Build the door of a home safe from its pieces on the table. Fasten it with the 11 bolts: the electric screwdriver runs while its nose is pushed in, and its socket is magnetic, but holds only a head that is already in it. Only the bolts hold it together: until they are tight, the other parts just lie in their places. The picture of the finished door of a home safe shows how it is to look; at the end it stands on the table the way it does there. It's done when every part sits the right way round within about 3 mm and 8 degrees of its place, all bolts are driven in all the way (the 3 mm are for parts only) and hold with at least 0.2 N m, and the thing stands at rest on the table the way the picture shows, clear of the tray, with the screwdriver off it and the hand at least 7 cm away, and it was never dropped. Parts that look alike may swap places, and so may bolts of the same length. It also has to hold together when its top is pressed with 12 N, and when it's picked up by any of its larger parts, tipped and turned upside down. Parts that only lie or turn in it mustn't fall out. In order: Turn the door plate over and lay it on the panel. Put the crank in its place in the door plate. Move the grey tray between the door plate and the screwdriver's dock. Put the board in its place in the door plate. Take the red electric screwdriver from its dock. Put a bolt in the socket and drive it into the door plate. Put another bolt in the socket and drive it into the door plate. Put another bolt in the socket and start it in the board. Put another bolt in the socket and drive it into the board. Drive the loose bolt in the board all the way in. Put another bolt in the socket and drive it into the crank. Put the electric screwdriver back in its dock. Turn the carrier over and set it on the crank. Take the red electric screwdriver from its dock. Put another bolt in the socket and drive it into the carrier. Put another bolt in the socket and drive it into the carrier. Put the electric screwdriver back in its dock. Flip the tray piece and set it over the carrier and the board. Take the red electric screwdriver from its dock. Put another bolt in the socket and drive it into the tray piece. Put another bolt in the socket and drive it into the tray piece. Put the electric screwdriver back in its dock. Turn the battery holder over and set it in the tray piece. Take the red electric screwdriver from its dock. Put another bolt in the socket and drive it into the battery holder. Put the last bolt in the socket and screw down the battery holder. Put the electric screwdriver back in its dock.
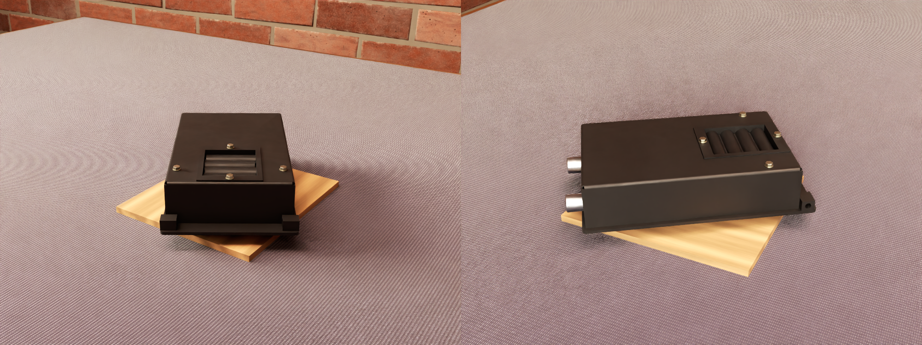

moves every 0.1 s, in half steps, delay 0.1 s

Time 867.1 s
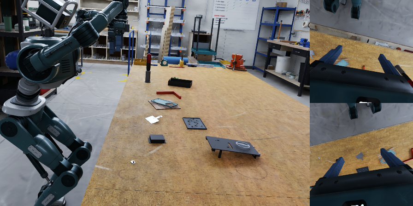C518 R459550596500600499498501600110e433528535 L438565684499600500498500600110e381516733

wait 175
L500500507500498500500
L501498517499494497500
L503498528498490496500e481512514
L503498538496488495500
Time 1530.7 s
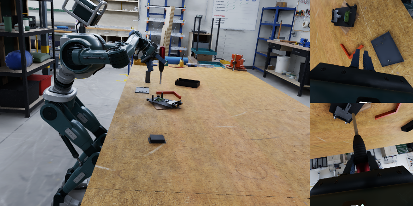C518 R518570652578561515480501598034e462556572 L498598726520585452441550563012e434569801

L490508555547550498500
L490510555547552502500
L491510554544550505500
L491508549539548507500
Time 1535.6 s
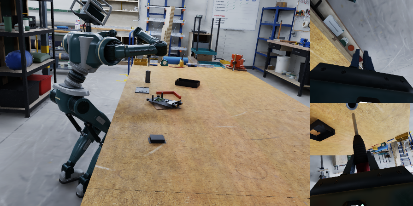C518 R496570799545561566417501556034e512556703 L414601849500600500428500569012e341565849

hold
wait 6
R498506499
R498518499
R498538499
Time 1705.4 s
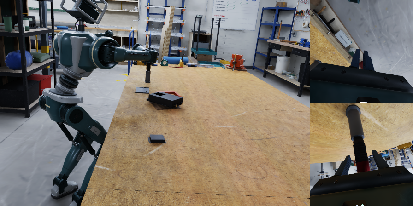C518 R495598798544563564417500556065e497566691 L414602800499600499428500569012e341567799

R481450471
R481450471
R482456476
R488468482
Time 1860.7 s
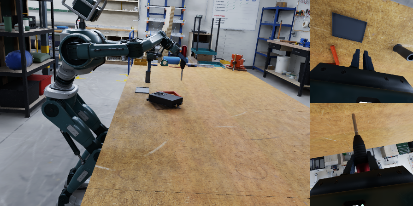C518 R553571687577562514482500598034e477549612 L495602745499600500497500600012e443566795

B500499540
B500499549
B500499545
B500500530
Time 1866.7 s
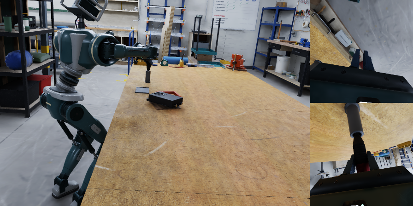C518 R496598799544562565417500556034e496562692 L415602799499600499428500569012e342566799

R498506499
R498506499
R500504500501502498500
R500504500
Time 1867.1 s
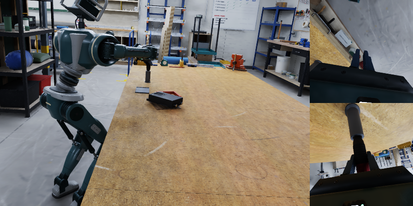C518 R495600799544562565417500556034e496563692 L415602799499600499428500569012e342566799

R500506500
R499508497
R501508498
R500508500
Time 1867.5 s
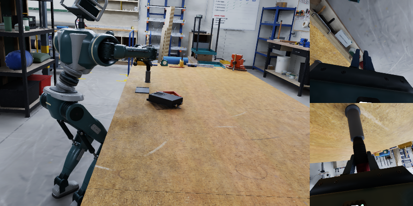C518 R495601799545561565418500557034e496564692 L415602799499600499428500569012e342566799

hold
R500500500500500500500
hold
hold
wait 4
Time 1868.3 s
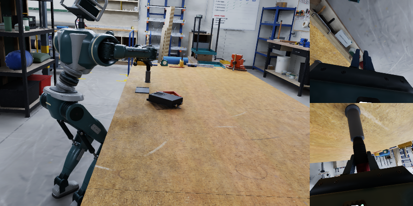C518 R495601799545561565418500557034e496564692 L415602799499600499428500569012e342566799

R500500500498500499500
hold
R502502501499500502531
hold
hold
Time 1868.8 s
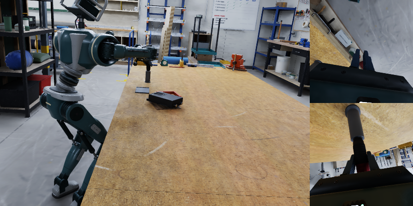C518 R496601799545562565418500557043e496564692 L415602799499600499428500569012e342566799

hold
hold
hold
hold
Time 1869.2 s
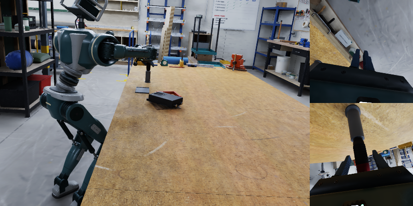C518 R496601799545562565418500557065e496564692 L415602799499600499428500569012e342566799

hold
R498498499
R498496496
R497490493
R492478487
R486464481
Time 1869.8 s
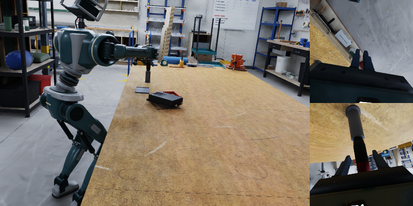C518 R495600798545562565418500557065e496563692 L415602799499600499428500569012e342566799

R482452476
R480448472
R481452471
R483464475
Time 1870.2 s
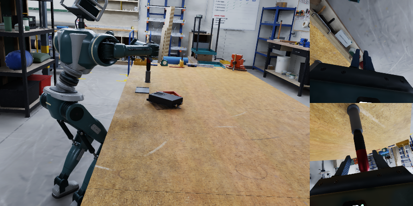C518 R490588792545562565418500557065e499557688 L415602799499600499428500569012e342566799

R488476485
R494486494
R497494498
hold
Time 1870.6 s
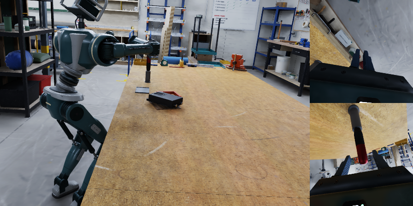C518 R489584789545562565418500557065e500555687 L415602799499600499428500569012e342566799

hold
hold
hold
hold
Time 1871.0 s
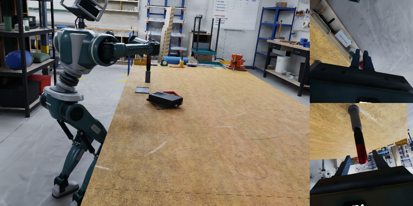C518 R489584789545562565418500557065e500555687 L415602799499600499428500569012e342566799

hold
hold
hold
hold
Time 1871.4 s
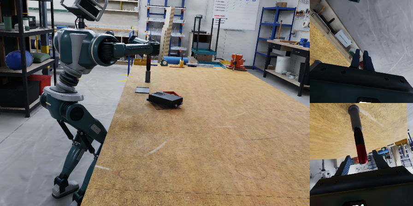C518 R489585789545562565418500557065e500555687 L415602799499600499428500569012e342566799

done
